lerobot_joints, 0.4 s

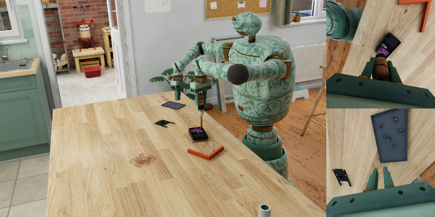R joints 90 82 -96 119 104 -76 -67, 424 -363 837, 13 16 -98, -80 -57 -19, 15. L joints 109 24 -94 110 129 -104 42, 438 54 951, 0 -2 -100, 97 25 -1, 35. Torso joints 257. Base. Camera 1096 1550 1566, -26 -89 -37, -95 31 -6
{"right_j1.pos": 89.7, "right_j2.pos": 81.5, "right_j3.pos": -96.0, "right_j4.pos": 118.8, "right_j5.pos": 104.2, "right_j6.pos": -75.7, "right_j7.pos": -66.5, "right_grip.pos": 14, "left_j1.pos": 108.6, "left_j2.pos": 24.1, "left_j3.pos": -93.9, "left_j4.pos": 109.7, "left_j5.pos": 128.6, "left_j6.pos": -103.7, "left_j7.pos": 42.3, "left_grip.pos": 32, "t1.pos": 257.1, "forward.pos": 0.0, "left.pos": 0.0, "turn_left.pos": 0.0}

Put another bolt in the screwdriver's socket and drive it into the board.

{"right_j1.pos": 92.9, "right_j2.pos": 79.9, "right_j3.pos": -103.1, "right_j4.pos": 108.0, "right_j5.pos": 111.0, "right_j6.pos": -81.9, "right_j7.pos": -58.8, "right_grip.pos": 12, "left_j1.pos": 108.8, "left_j2.pos": 24.2, "left_j3.pos": -93.8, "left_j4.pos": 109.9, "left_j5.pos": 128.8, "left_j6.pos": -103.8, "left_j7.pos": 42.4, "left_grip.pos": 0, "t1.pos": 256.9, "forward.pos": 0.0, "left.pos": -0.2, "turn_left.pos": 0.0}
